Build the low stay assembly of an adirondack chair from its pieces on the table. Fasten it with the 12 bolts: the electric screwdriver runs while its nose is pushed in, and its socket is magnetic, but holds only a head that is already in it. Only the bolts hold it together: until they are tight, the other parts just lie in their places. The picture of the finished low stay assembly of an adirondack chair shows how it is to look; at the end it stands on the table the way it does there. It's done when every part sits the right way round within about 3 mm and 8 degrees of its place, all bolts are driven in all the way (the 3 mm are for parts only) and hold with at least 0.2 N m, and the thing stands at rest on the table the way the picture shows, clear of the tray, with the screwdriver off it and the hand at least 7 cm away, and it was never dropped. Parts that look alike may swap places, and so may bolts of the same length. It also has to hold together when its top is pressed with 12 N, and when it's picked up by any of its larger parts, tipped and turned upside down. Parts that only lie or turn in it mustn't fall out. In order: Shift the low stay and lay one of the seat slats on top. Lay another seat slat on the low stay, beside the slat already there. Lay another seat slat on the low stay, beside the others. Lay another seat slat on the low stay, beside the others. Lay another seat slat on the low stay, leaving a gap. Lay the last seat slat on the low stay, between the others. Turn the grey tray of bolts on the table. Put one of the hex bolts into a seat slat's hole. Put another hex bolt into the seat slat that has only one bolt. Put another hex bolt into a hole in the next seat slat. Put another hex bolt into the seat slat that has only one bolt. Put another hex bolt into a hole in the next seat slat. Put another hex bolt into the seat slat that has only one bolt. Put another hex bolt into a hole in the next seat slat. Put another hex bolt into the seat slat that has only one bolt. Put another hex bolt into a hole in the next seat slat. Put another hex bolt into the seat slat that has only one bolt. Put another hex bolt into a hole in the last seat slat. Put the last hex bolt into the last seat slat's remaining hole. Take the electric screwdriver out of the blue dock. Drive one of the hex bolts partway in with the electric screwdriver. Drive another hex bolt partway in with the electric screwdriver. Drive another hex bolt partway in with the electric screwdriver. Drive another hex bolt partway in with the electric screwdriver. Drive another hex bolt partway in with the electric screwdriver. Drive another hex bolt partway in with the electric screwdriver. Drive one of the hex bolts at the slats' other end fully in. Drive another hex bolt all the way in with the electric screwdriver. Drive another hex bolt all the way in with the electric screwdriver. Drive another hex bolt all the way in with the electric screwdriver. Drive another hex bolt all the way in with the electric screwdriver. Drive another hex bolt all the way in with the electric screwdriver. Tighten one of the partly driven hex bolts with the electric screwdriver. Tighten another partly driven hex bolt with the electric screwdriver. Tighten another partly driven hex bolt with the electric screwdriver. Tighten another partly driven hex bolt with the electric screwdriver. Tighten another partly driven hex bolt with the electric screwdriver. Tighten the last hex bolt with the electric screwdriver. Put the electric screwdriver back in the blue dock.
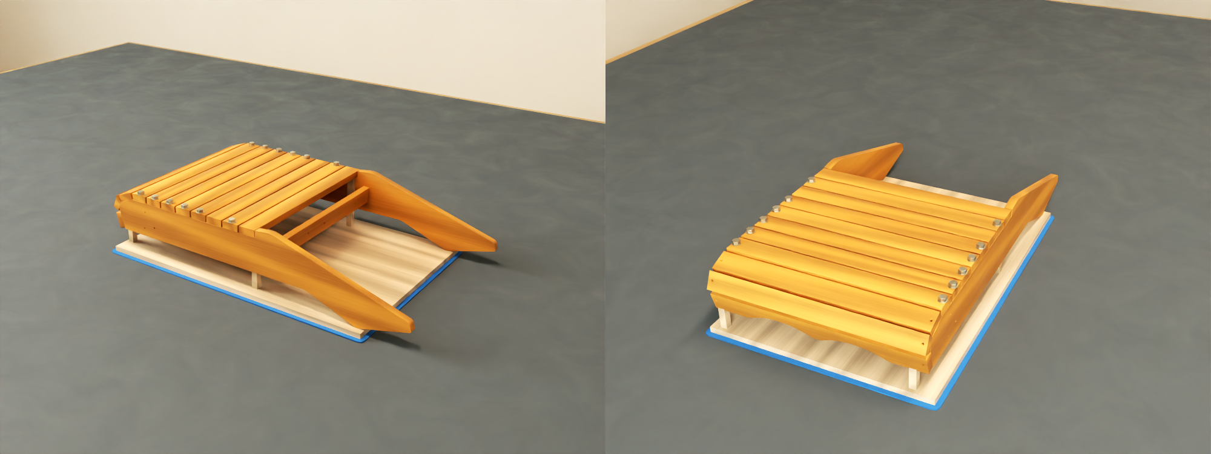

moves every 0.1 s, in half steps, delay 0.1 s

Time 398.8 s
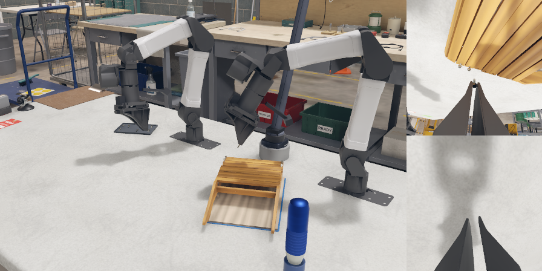C523 R447637590503597476565479426012 L525625531451587501491497400006

R450546660536424535497 L595518464460610462500
R462546657539426528500 L593518466464610461500
R473542651538428522500 L589518469468612461500
R486536634536436516500 L584516471474612460500
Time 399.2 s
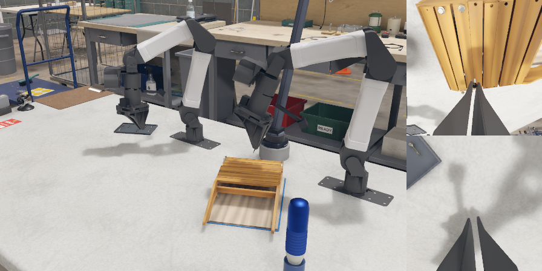C523 R442643611495599488583498445009 L535627526465594502449483416006

R493528613531448511500 L578516476478612462500
R498520583523462508500 L572516479484606463500
R498516555515476505500 L565518485489598467500
R498522536506486501500 L553520491493582475500
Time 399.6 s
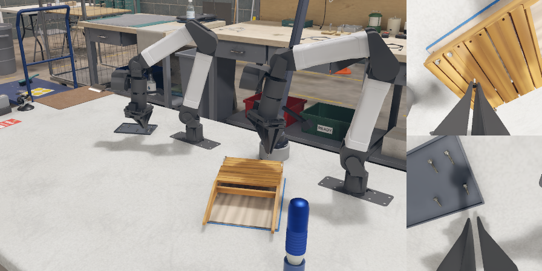C523 R442649628492600500593508465009 L545629521484599502412486454006

R498528524502494498500 L540520496496562482500
R502530516500498496500 L524520502499540490500
R505528510497500494500 L510518503502522498500
R505522506497500494500 L508516501502510500500
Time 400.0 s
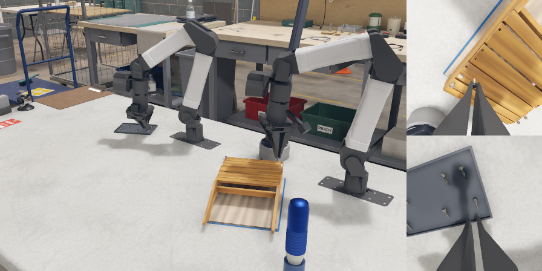C523 R442651632492600501594508468009 L549631520492600502403493478006

L508514495502502502500
L507512493
L509512491
L509510493
